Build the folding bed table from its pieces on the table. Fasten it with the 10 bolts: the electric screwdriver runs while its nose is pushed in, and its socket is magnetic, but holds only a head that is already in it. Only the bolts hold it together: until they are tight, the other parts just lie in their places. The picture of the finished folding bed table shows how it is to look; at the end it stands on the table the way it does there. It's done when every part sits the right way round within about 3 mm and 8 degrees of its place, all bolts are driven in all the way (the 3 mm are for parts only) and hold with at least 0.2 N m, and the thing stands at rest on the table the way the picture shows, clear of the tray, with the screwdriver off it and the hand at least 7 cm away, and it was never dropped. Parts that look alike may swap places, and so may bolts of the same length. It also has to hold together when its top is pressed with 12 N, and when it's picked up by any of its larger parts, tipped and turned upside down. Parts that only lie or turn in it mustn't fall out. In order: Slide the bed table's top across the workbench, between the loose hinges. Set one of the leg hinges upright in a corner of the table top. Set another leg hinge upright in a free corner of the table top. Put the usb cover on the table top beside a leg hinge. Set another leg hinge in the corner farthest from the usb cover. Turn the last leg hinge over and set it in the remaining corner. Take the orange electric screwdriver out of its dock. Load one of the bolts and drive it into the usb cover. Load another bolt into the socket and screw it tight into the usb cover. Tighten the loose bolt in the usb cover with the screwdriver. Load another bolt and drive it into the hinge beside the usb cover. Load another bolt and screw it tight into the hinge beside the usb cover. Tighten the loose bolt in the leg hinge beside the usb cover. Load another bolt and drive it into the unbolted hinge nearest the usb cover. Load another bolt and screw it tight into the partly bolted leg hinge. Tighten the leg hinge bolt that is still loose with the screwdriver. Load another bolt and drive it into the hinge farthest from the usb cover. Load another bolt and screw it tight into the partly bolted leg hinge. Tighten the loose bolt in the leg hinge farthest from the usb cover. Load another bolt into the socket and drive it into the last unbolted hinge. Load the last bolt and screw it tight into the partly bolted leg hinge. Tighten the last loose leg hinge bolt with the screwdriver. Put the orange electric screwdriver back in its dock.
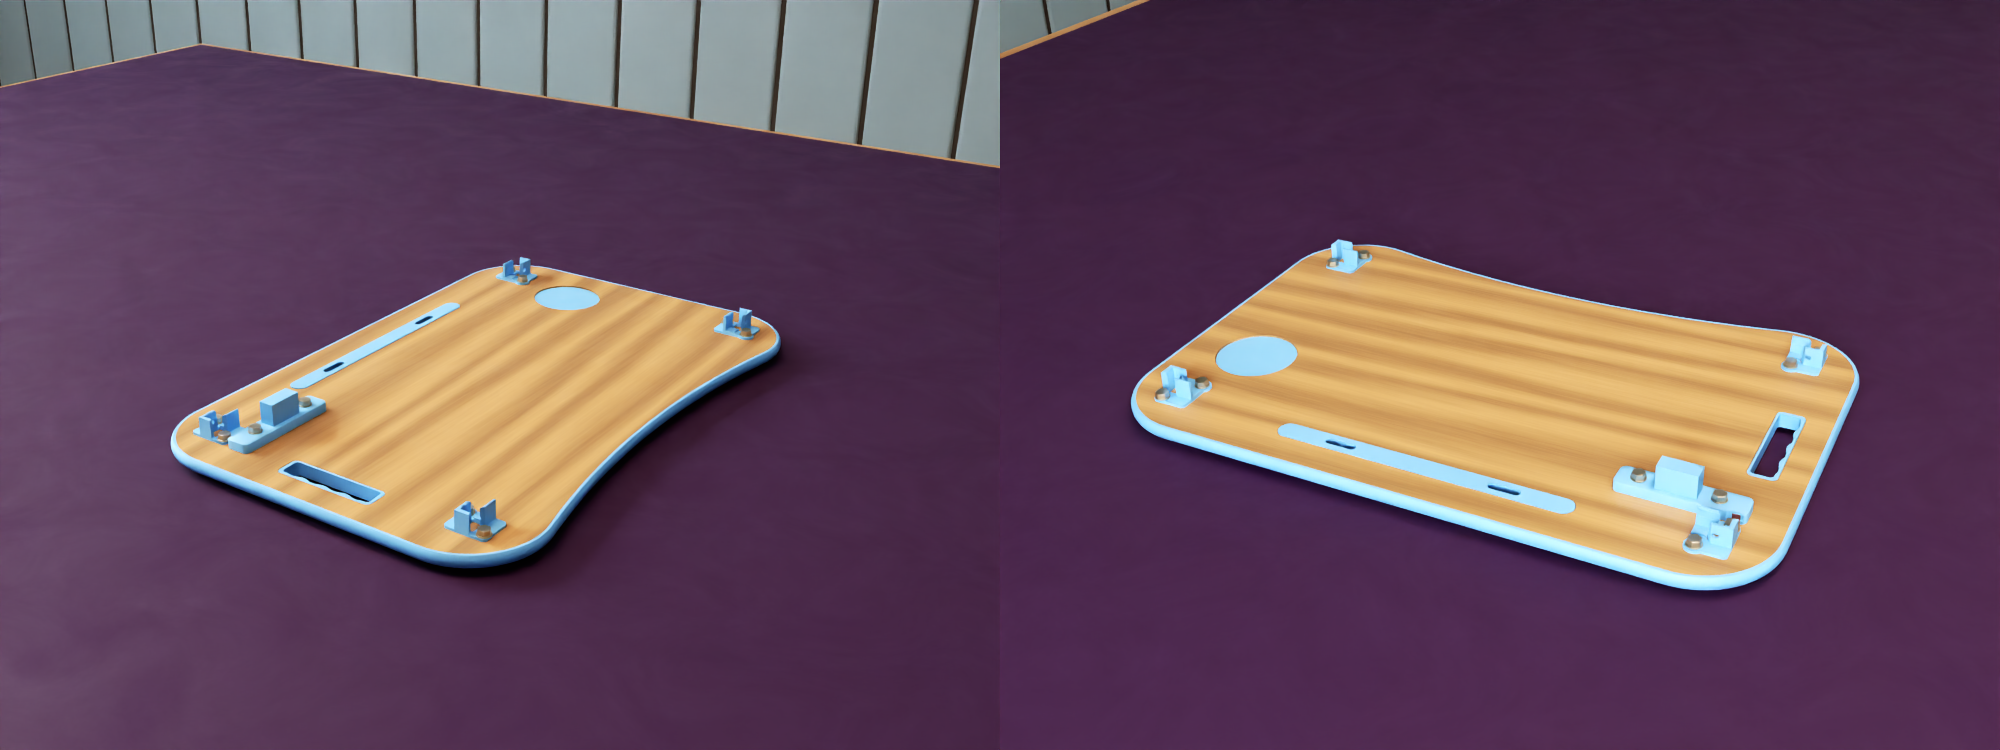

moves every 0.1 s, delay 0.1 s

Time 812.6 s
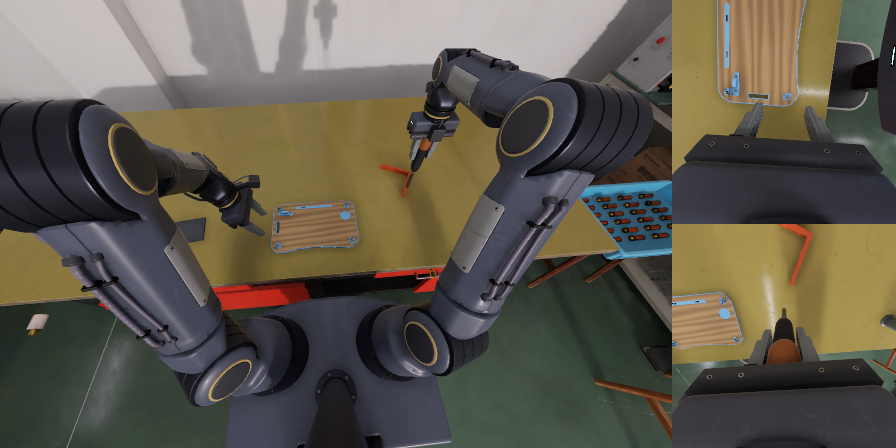C559 R565617375500600499600500508034e562539299 L444643335534594503508500400060e445533282

R552499488
R554498488501500500500
R554498488
R554499488
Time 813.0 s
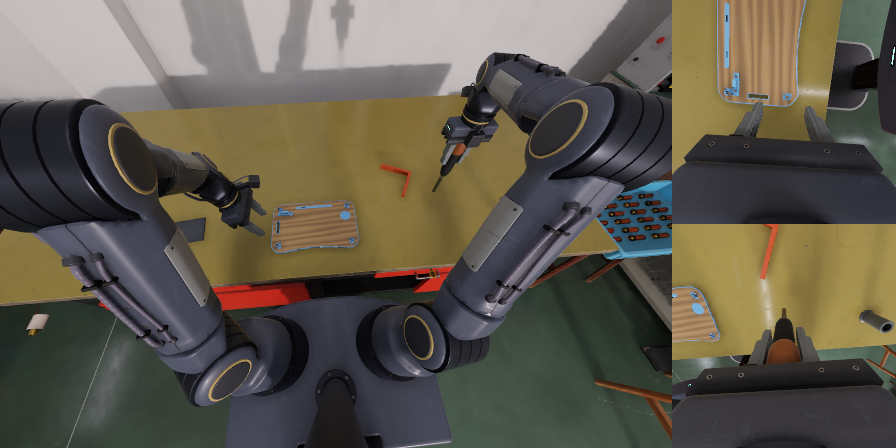C559 R588617370499600500600501508034e570539297 L444643335534594503508500400060e445533282

R552498489
R551497489
R552497488
R551498489
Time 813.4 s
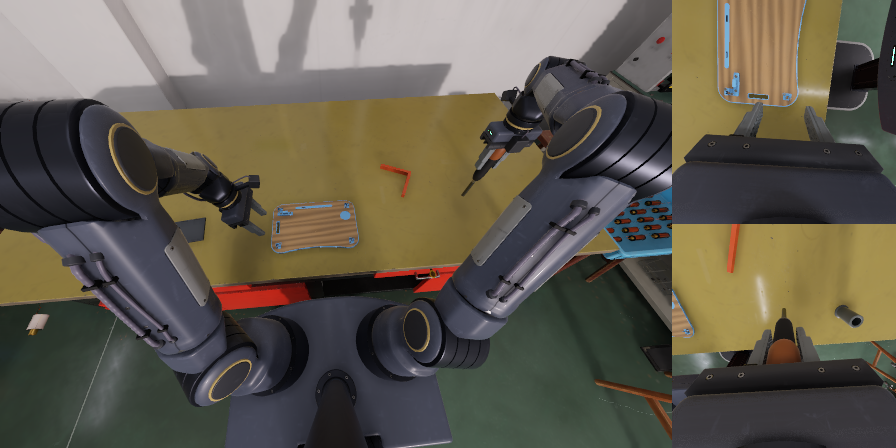C559 R612617366499600500600501508034e577543298 L444643335534594503508500400060e445533282

R551498489
R552498489
R553498488501500499500
R552499488
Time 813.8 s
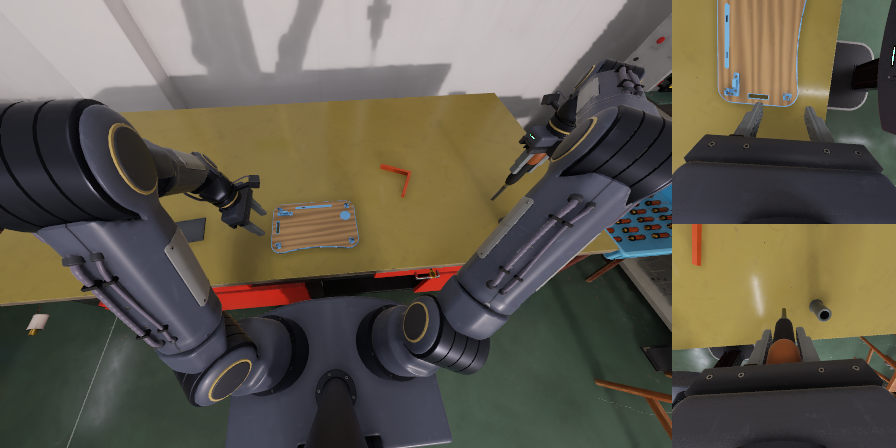C559 R635617361499600500600501508034e586550302 L444643335534594503508500400060e445533282

R547498489
R538498491
R525498493
R515498496
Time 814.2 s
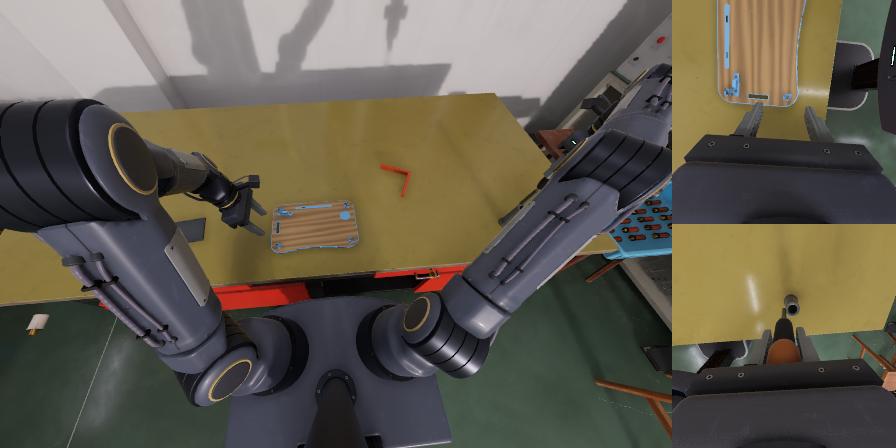C559 R654617357500600500600500508034e595561305 L444643335534594503508500400060e445533282

R506498498
hold
hold
hold
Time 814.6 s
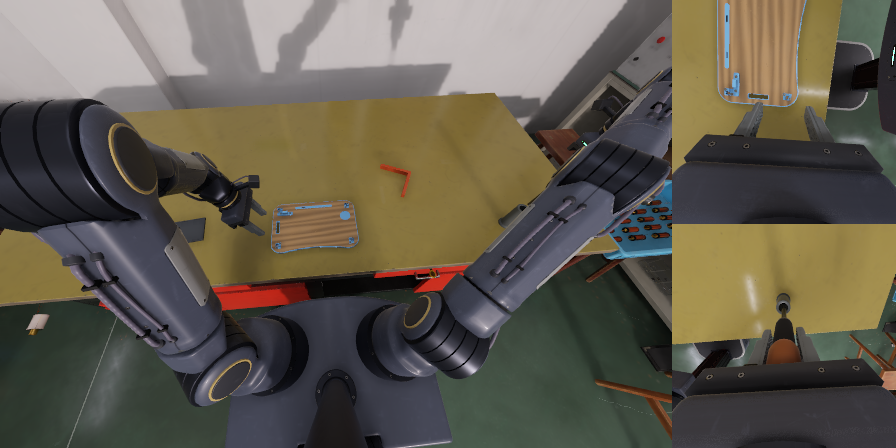C559 R657617357500600500600500508034e597562306 L444643335534594503508500400060e445533282

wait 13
R499500498
R499503498
R498508499
R498513499
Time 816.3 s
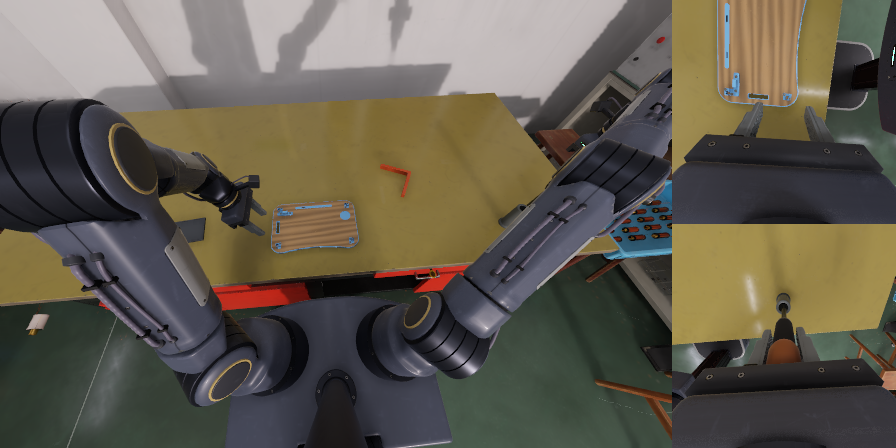C559 R657619356500600500600500508034e597562305 L444643336534594503508500400060e445533282

R499517499
R499520499
R499524498
R499525498
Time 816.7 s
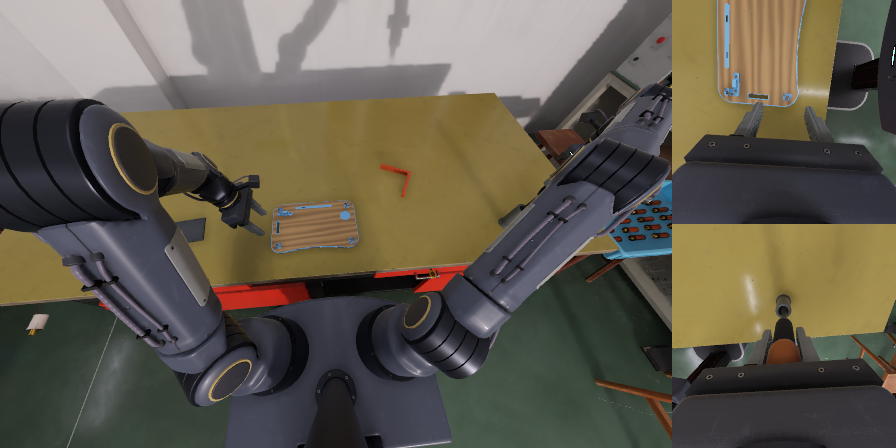C559 R657628357500600500600500508034e597562306 L444643335534594503508500400060e445533282

R500524499
R500523499
R499518499
R499513499
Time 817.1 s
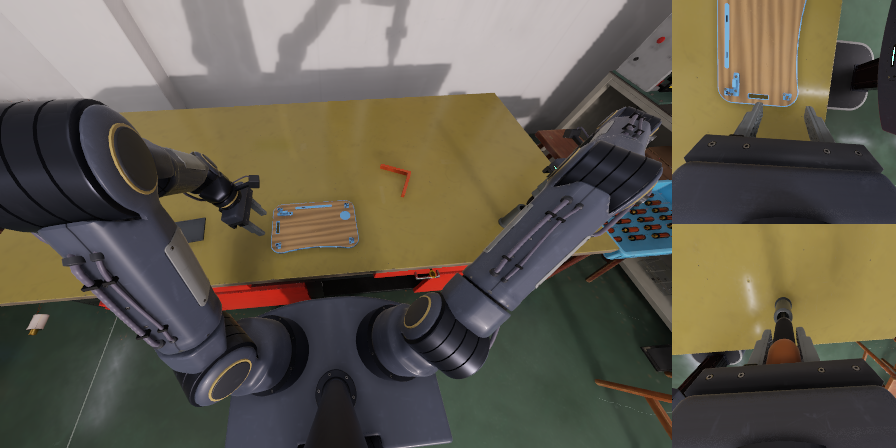C559 R657639357500600500600500508034e598565307 L444643335534594503508500400060e445533282

R498510499
R498508499
R499505499
R499502499
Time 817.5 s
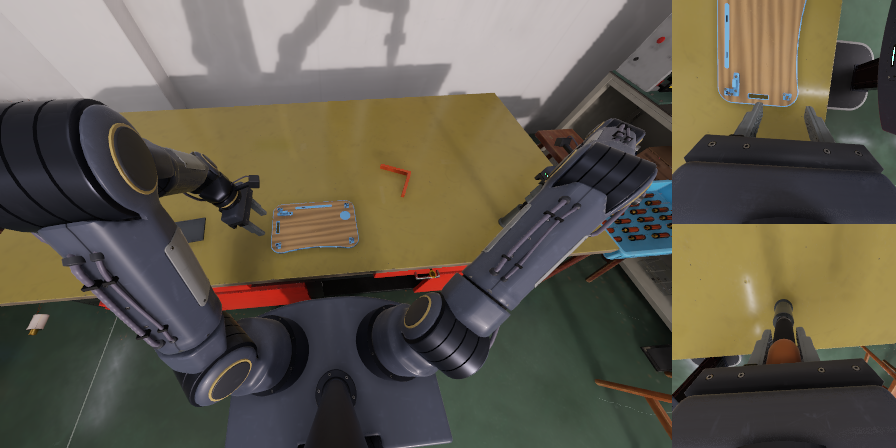C559 R657645357500600500600500508034e598566308 L444643335534594503508500400060e445533282

hold
hold
hold
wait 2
R500500499501500500526
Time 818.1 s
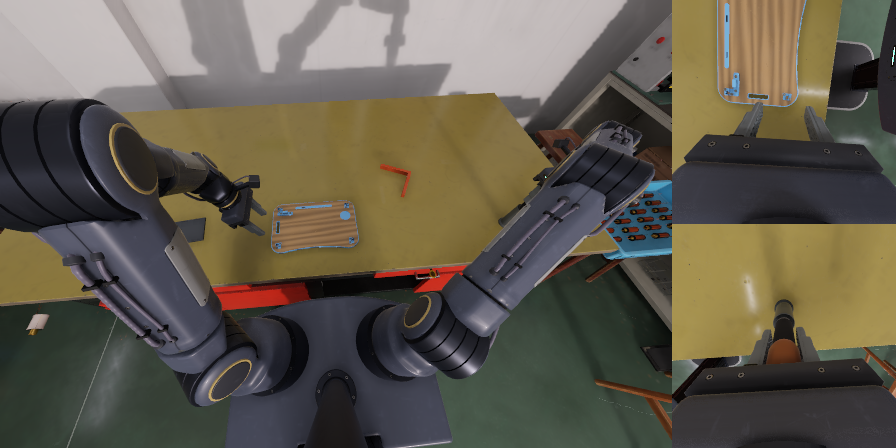C559 R657645357500600500600500508034e598566308 L444643336534594503508500400060e445533282

hold
hold
hold
hold
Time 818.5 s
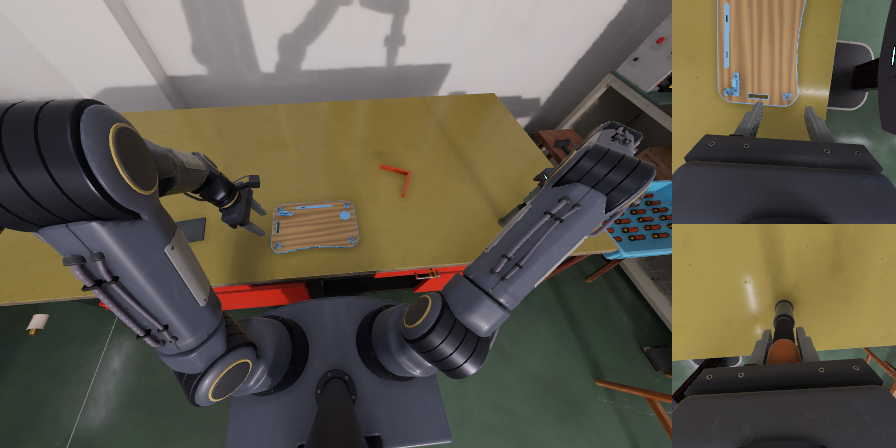C559 R657645357499600501600500508047e599566308 L444643336534594503508500400060e445533282

hold
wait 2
R498499499
R498494499
R498486499
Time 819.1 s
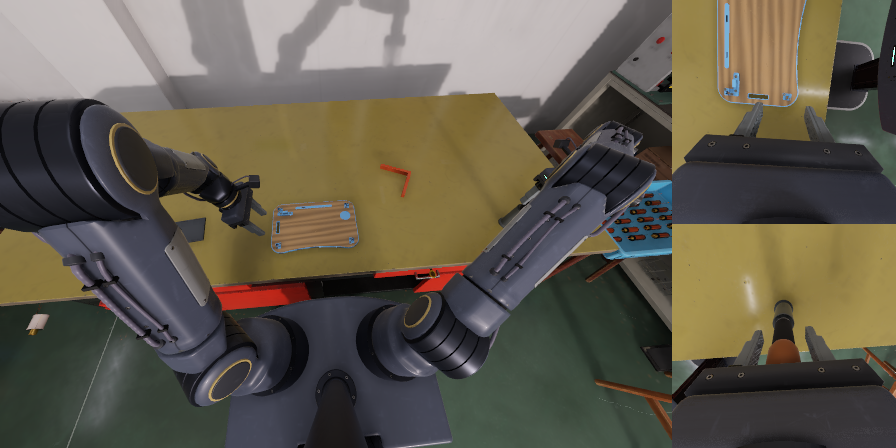C559 R657645357499600501600500508060e598566307 L444643336534594503508500400060e445533282

R499476499
R499467498
R499459498
R499454499
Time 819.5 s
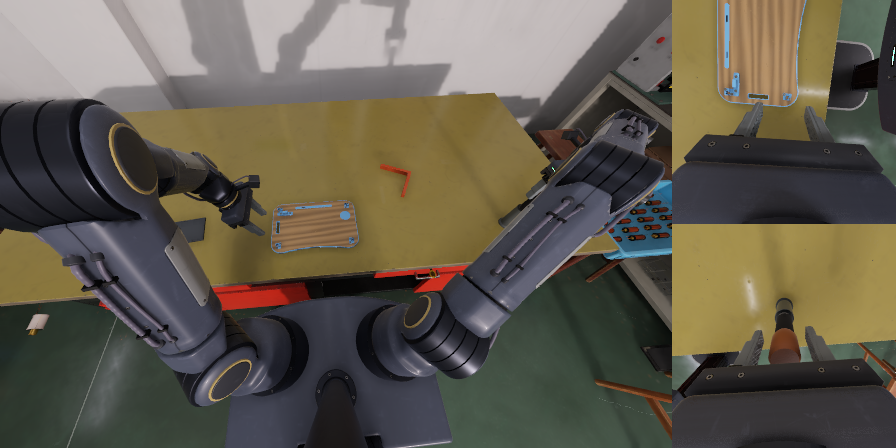C559 R656634356500600501600500508060e597562305 L444643336534594503508500400060e445533282

R499458499
R500464499
R500473499
R499482499
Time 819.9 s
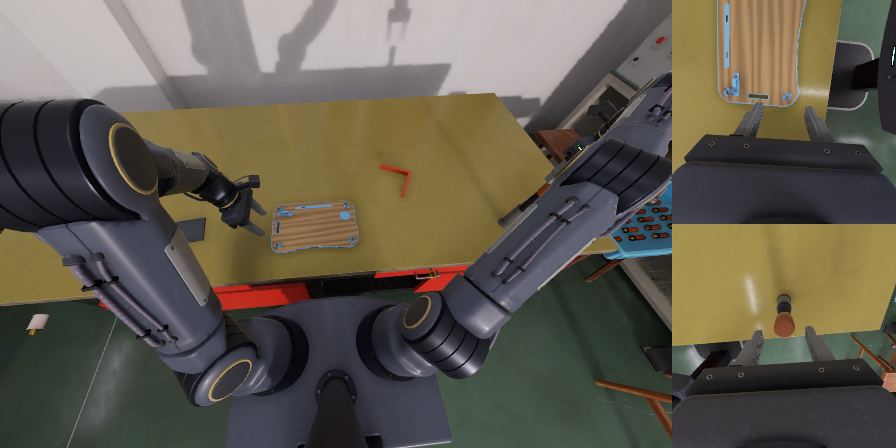C559 R657617357500600501600500508060e597562305 L444643336534594503508500400060e445533282

R499491498
hold
R499499499
hold
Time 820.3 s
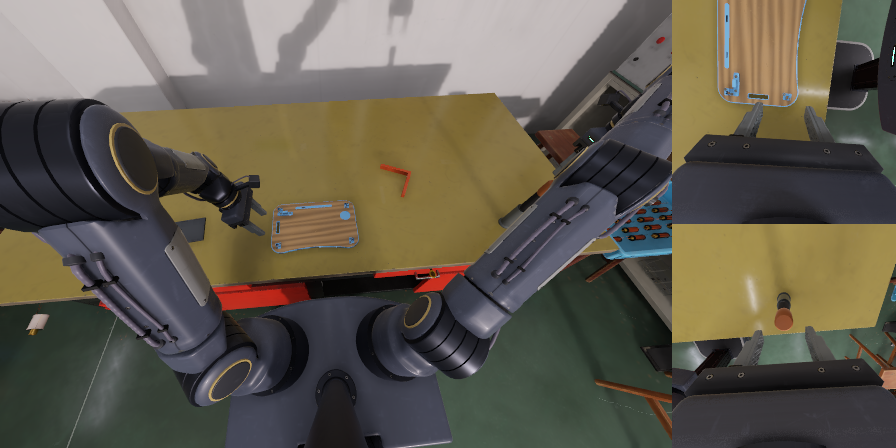C559 R657614356500600501600500508060e597562305 L444643336534594503508500400060e445533282

hold
hold
hold
hold
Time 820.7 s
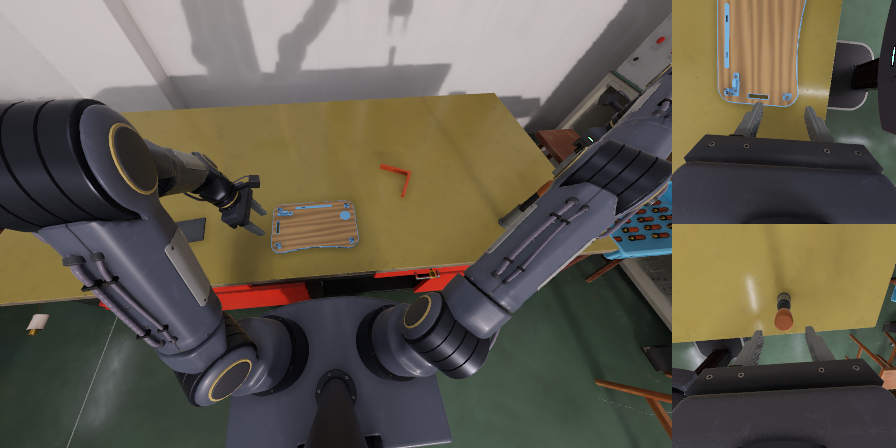C559 R657614356500600501600500508060e597562305 L444643336534594503508500400060e445533282

hold
hold
hold
hold
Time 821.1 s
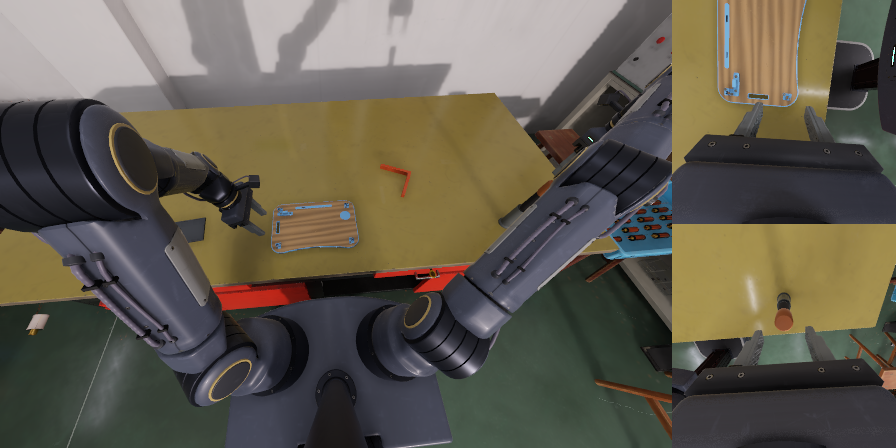C559 R657614356500600501600500508060e597562305 L444643336534594503508500400060e445533282

done
